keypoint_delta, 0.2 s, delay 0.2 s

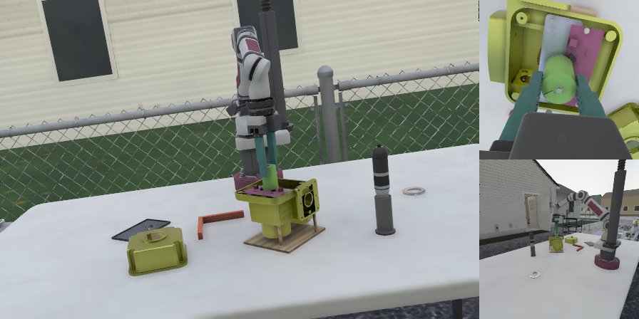R 29 315 1196, 0 100 0, -59 0 -81, 35. Camera 1258, -3 23 97, 99 14 0

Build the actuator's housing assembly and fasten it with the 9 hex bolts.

R500500500490500495510500505
